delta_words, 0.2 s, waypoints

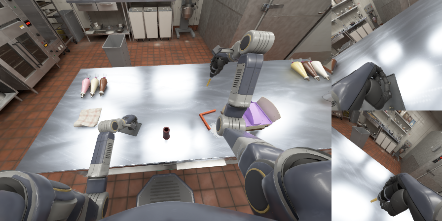R 257 345 517, -1 99 14, -7 -14 99, 27, tips 15 27 124, 23 69 125, 6 69 124, -10 43 56, -22 41 51. L -202 662 357, 18 98 0, -12 2 -99, 0, tips 18 -38 106, 20 -51 108, 6 -44 65, -10 -42 57, -22 -41 52. Base. Camera 675, 0 80 59, 100 0 0

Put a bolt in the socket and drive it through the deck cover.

R up 1 close 15t503529489i498484495m500486495r500500500l501499501 L right 0t500497499i500503498m500500500r500500500l501501501 B500500500
